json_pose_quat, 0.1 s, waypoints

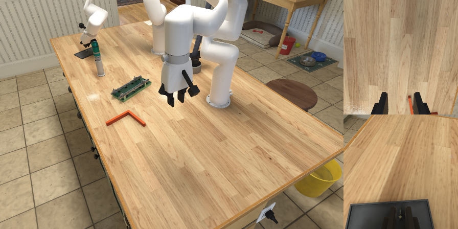R 503 -565 62, 19 -64 -74, -96 -29 0, 12. L 423 501 269, 0 0 -100, 100 7 0, 34. Camera 769 1074 771, -38 -65 -66, -87 50 0
{"right": {"position": [0.503, -0.565, 0.062], "rotation": [0.214, 0.748, -0.558, 0.289], "gripper": 0.012}, "left": {"position": [0.423, 0.501, 0.269], "rotation": [0.003, 0.681, 0.732, 0.000], "gripper": 0.034}}

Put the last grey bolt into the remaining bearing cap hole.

{"right": {"position": [0.506, -0.573, 0.042], "rotation": [0.215, 0.747, -0.560, 0.287]}}
